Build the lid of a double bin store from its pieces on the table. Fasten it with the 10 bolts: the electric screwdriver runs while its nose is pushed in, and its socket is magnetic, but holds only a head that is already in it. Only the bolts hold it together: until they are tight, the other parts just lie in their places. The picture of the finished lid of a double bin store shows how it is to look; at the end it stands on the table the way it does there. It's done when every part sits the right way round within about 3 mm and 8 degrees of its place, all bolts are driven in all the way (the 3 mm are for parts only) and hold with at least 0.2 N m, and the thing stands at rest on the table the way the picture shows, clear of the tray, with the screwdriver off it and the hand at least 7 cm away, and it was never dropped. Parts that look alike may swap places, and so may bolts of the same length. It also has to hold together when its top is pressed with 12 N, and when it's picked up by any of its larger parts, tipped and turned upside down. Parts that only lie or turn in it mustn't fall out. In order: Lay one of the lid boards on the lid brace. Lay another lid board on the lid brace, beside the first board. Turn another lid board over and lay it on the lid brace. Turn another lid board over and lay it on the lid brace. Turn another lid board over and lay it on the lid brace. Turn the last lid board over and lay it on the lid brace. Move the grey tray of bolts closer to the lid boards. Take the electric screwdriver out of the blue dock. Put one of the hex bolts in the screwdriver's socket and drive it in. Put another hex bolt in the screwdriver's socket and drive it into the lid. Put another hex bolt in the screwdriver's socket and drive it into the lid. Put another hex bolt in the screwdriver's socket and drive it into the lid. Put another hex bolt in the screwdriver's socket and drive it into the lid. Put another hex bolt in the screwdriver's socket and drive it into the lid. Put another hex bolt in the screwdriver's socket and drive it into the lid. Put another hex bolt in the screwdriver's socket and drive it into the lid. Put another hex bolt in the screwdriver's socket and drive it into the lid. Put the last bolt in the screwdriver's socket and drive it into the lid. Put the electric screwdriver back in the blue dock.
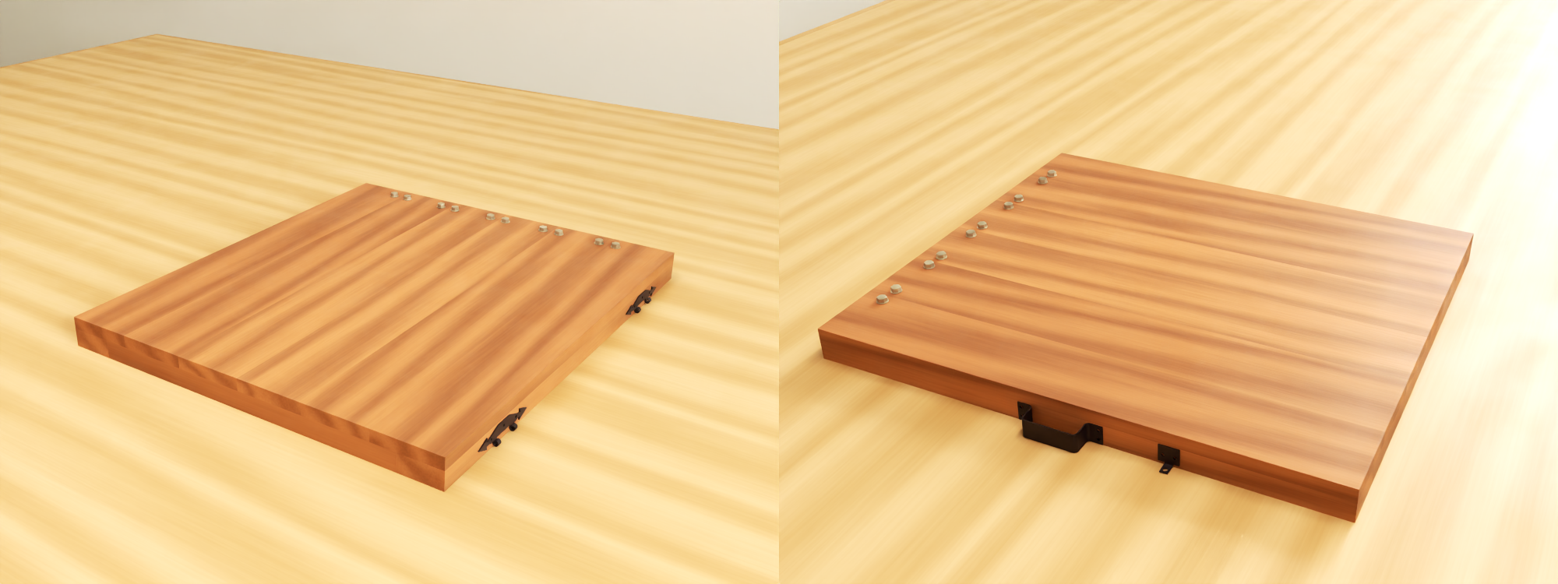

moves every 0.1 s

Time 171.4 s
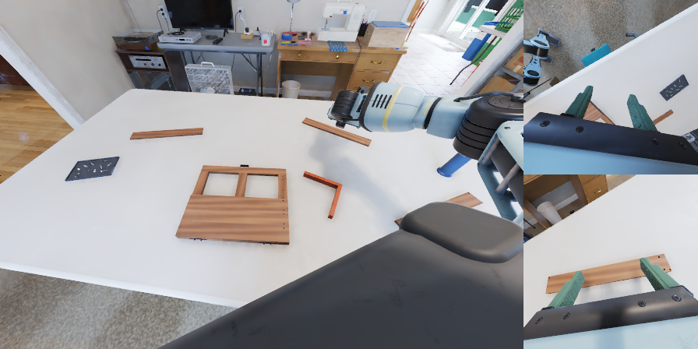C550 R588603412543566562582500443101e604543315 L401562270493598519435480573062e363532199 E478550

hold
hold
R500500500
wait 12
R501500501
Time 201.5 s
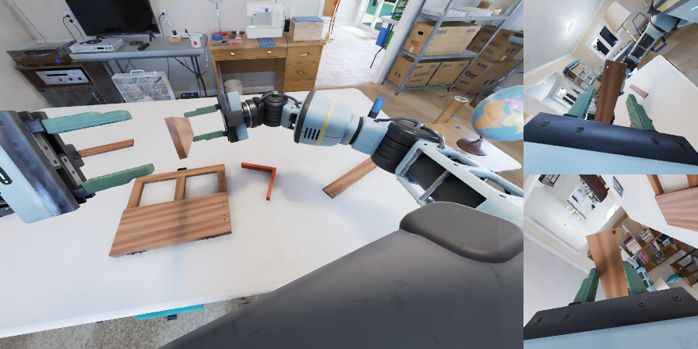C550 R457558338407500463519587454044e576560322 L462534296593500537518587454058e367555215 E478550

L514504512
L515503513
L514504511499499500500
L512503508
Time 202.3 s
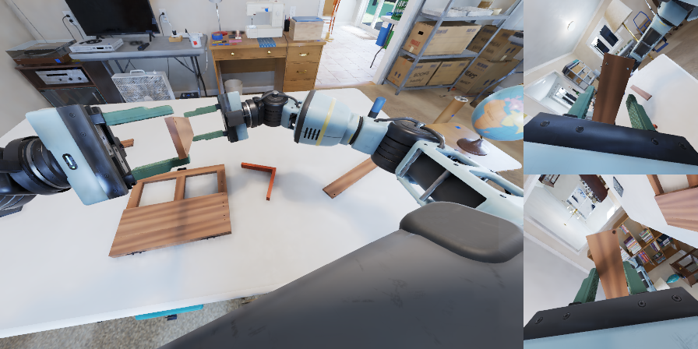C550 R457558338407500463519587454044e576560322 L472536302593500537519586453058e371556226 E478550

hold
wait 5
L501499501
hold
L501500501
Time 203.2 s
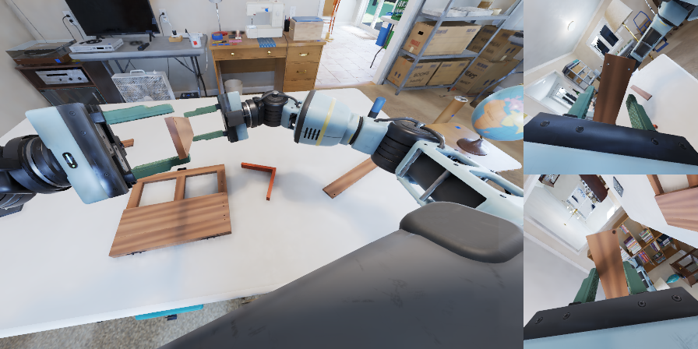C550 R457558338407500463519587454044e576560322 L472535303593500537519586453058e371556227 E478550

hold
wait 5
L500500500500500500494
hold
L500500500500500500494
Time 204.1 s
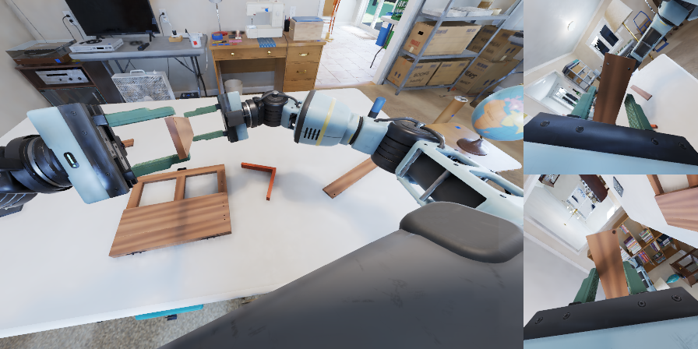C550 R457558338407500463519587454044e576560322 L472536303593500537519586453049e371556227 E478550

L500500500500500500494
L500500500500500500494
L500500500500500500494
hold
hold
L500500500500500500494
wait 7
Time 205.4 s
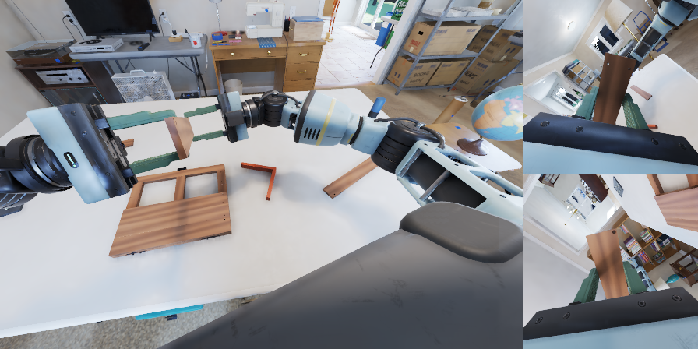C550 R457558338407500463519587454044e576560322 L472536303593500537519586453044e371556227 E478550

R500500500500500500518
hold
hold
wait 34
R501500500
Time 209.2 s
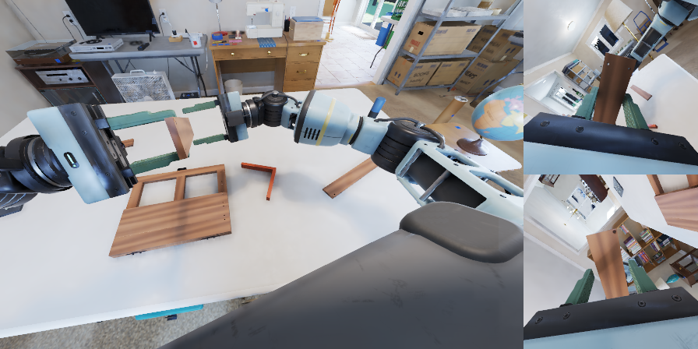C550 R457558338407500463519587454062e576560322 L472536303593500537519586453044e371556227 E478550

R507500502
R515500506
R528500507504501498500
R539501504510501495500
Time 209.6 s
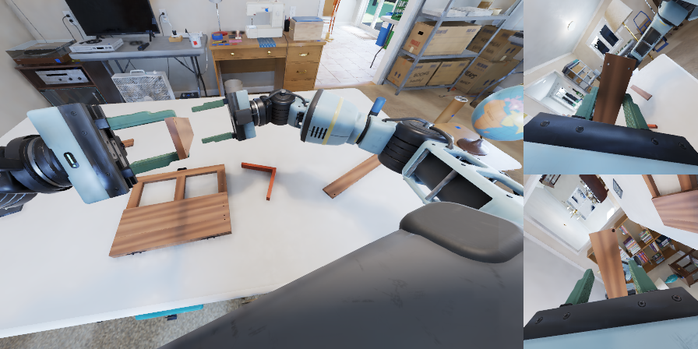C550 R464558340407502464520587456062e582559321 L472536303593500537519586453044e371556227 E478550

R544502499516502490500 L496502500499500501500
R545504493522502486500 L490507501498500502500
R542504491525500484500 L489518508493500506500
R539505492525499483500 L491531518486499511500
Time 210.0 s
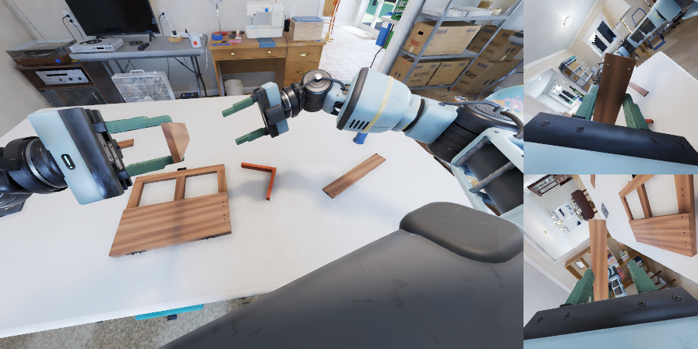C550 R483560338409530471536592483062e601547317 L469540304593506537515584449044e370555226 E478550

R537504493524498482500 L494536523482498515500
R537504494524496481500 L494535524480497517500
R537503495524494481500 L494533521480496518500
R536503495523493480500 L494531519480494518500
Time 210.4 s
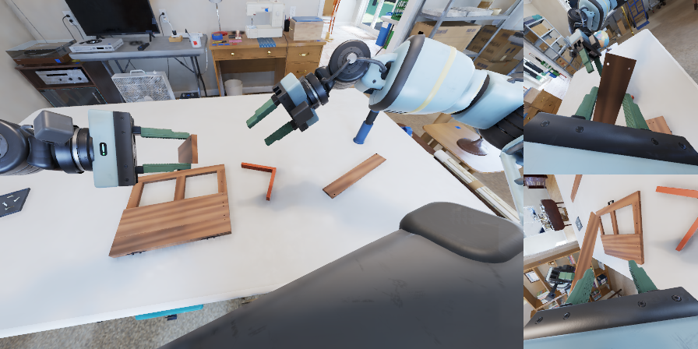C550 R500561335423562484560578518062e611535311 L466555314586539534499567426044e373543234 E478550

R536503495521492480500e511480490 L494529518481493518500
R537503495520492479500 L493527517482493519500
R538502494519491478500 L492527516483492519500
R538504493518489477500 L492529515482491519500
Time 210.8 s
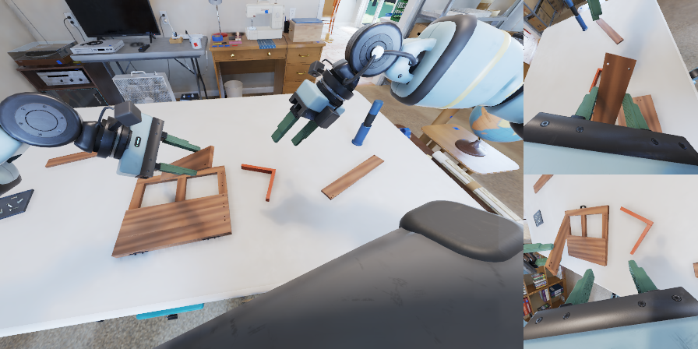C550 R516565334448586500576546546062e616531307 L463571322567569527493542410044e380532246 E478550

R540501494516488477500 L492525515484490519500
R544501493514488477500 L492526515485489520500
R544500492512489478500 L492527516486489520500
R541499492509491481500 L492527517486488520500
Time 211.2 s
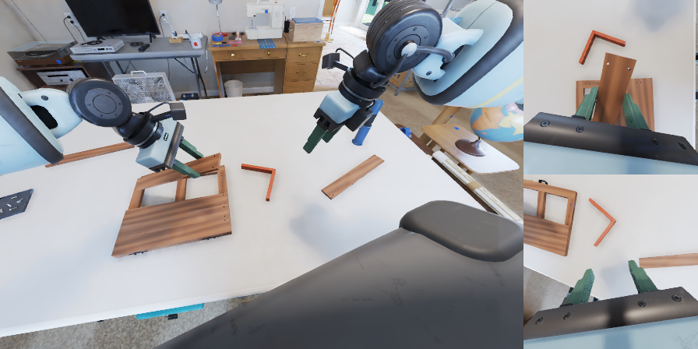C550 R535565331479597514575507566062e619528303 L459582329540590516499518402044e393524258 E478550

R531499493506493486500 L490529519487488520500
R521499495503495491500 L490530520489488521500
R511500497 L491534517491489519500
R504500498500499499500 L493537514493490516500e541513522
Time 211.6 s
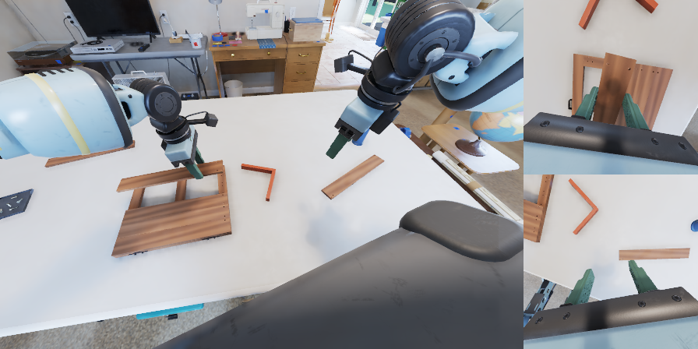C550 R545565328492598519570492571062e623528300 L455596337509600503515502401044e411525270 E478550

Re500498499 L495537510496494511500
R499500500 L498533506
L499526503500500501500
L501519501
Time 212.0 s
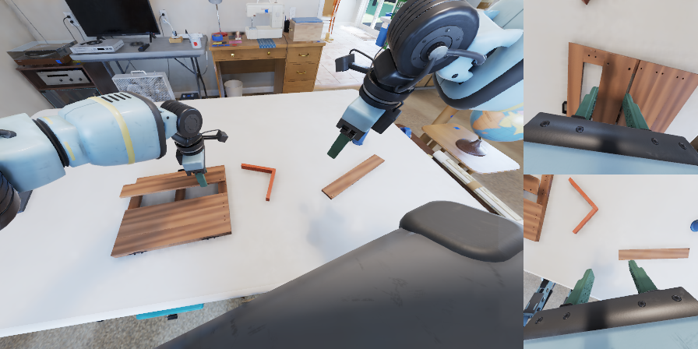C550 R545564328492598519570492571062e623527300 L454610340499600500520500402044e420532275 E478550

L501510500
L501504499
hold
L500500500
hold
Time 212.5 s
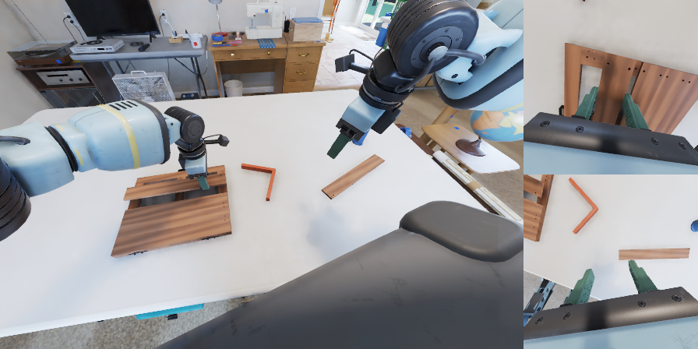C550 R545565328492598519570492571062e623527300 L454612340499600500520500402044e421534275 E478550

hold
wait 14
L500503497
L500508492
L500510491500499500500
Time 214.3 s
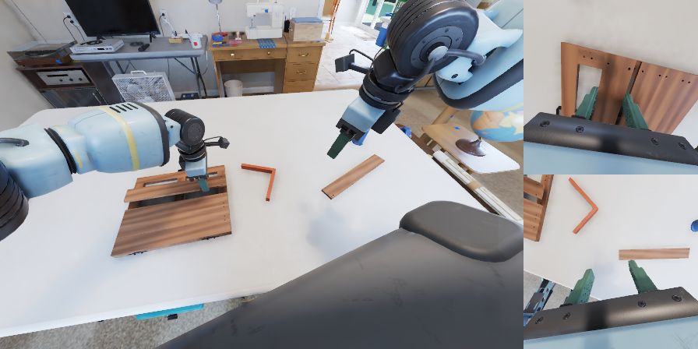C550 R545565328492598519570492571062e623527300 L454614339499600500520500402044e419534274 E478550

L500509493
L500507495
L500505496
L501502496
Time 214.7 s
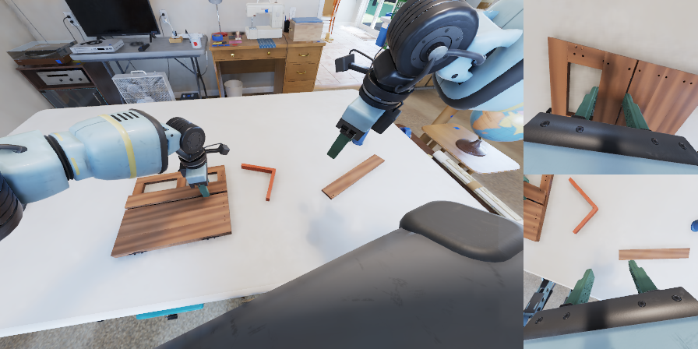C550 R545565328492598519570492571062e623527300 L454617336499600500521500402044e418535274 E478550

L501501496
L500501497
L500501498
hold
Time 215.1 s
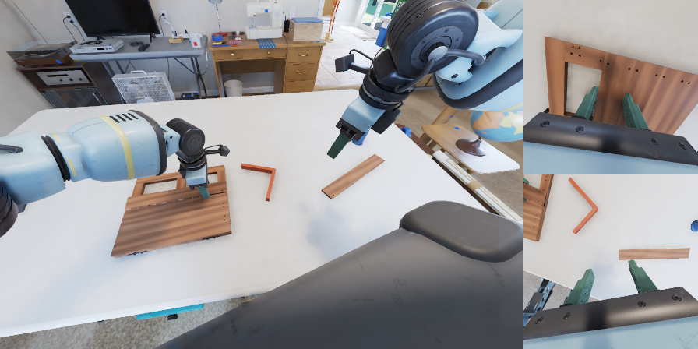C550 R545565328492598519570492571062e623527300 L454617335499600500521500402044e417535274 E478550

L500501499500500499500
L500501500500500498500
L500501500500499498500
hold
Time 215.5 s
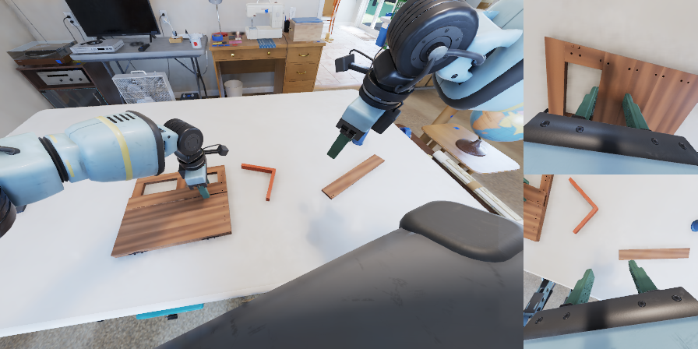C550 R545565328492598519570492571062e623527300 L454617335501600500521500402044e416535273 E478550

hold
hold
hold
hold
hold
hold
hold
hold
L500500500
L500499500
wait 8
L501500499
hold
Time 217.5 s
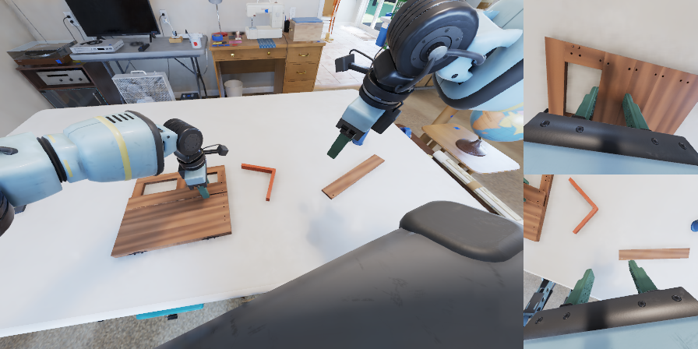C550 R545564328492598519570492571062e623527300 L454617335502600500521500402044e416535273 E478550

hold
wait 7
L500500499500499499514
L500500499500499499509
hold
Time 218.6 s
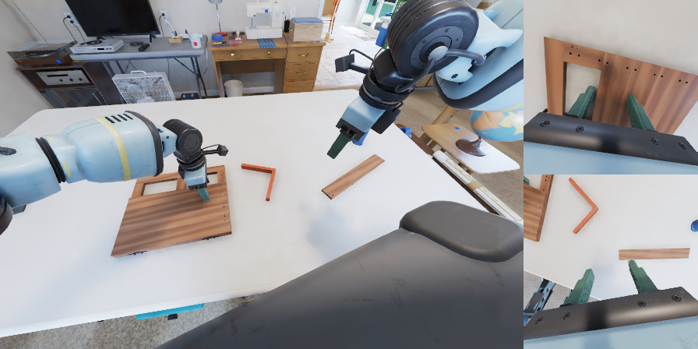C550 R545565328492598519570492571062e623527300 L454617335502600500521500402053e415535273 E478550

hold
L500495501500500500509
L500486501
L500474500
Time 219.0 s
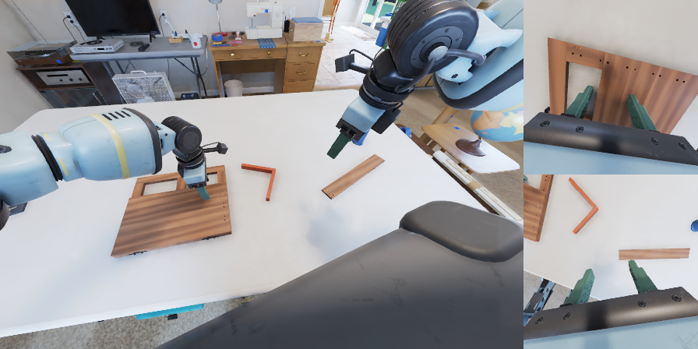C550 R545565328492598519570492571062e623527300 L454614335502600500521500402062e415534273 E478550

L502462500e500476497
Re499500501 L504455501
L506451503
L507457501
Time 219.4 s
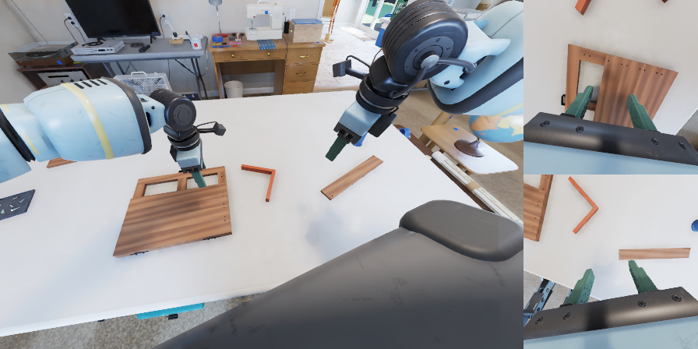C550 R545566328492598519569492571062e623529300 L456598336502600500521500402062e415525272 E478550

L507458503e509477498
Re499499500 L506470501
L504478500e505490499
Re500496499 L502485501
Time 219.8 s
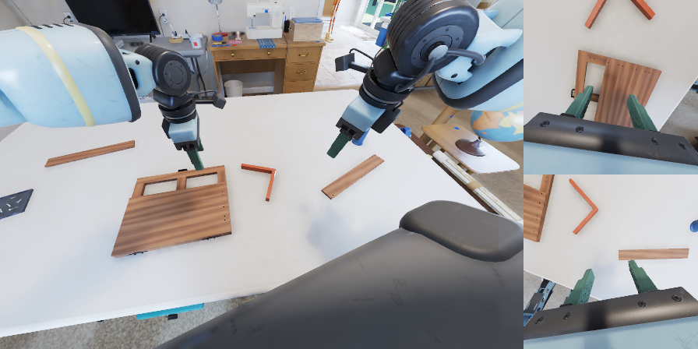C550 R545564328492598520570492571062e623527300 L458580336502600501521501402062e418515270 E478550

L500499499
hold
hold
hold
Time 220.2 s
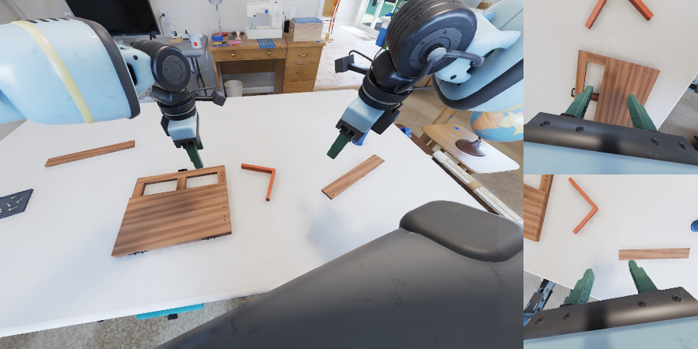C550 R545565328492598519570492571062e623527300 L458580336502600500521500402062e418515270 E478550

hold
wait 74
L497499496
L492497489500501501500
L484495480501501501500
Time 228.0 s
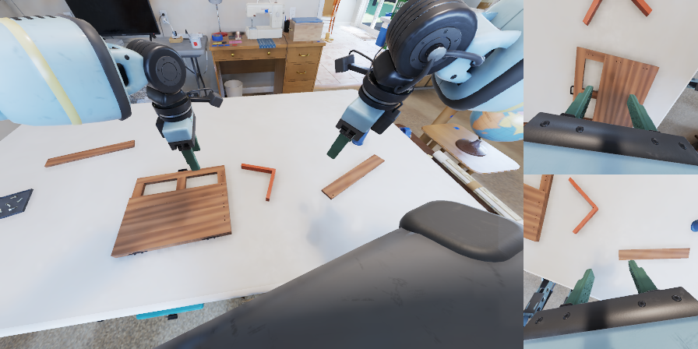C550 R545565328492598519570492571062e623527300 L456580333501600501520500402062e415514269 E478550

L476494471502502501500
L471493466502503501500
L471492464502504501500
L470491464503504502500
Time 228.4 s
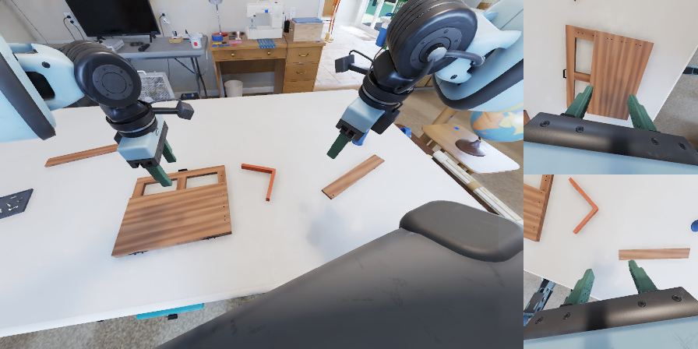C550 R545565328492598519570492571062e623527300 L444576318500600505515505401062e399509257 E478550

L469490464503504502500e467489463
L468491464503504502500
L467492464503505502500
L467492464503505503500e472497457
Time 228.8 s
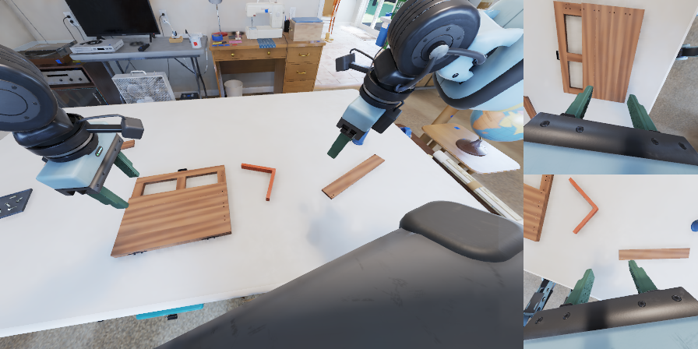C550 R545564328492598519570492571062e623527300 L429572302497599511508511401062e384505240 E478550

L468492464502505503500e472506457
L469492465502504502500
L468492466502504502500e474520456
L468491466503504503500
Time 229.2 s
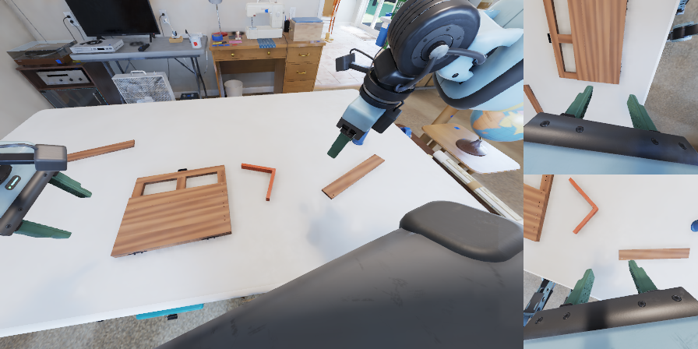C550 R545564328492598519570492571062e623527300 L415568287495599516501516401062e372510220 E478550

L468492465502504503500e481525454
L471492468501503502500
L475494472501502501500
L481494479501501501500
